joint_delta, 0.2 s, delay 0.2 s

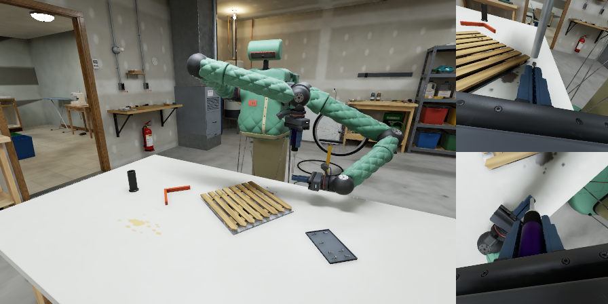R joints 107 -6 -103 100 -75 73 -44, 532 335 263, 0 0 -100, -56 -83 0, 30. L joints -7 68 -17 111 -28 63 -103, 527 347 93, -1 -100 -6, -100 1 1, 2. Torso joints 672. Base. Camera 1536 539 539, -83 -46 -31, -48 88 0

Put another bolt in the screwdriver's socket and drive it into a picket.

R495496495502493494505490 L500500500500500500500502
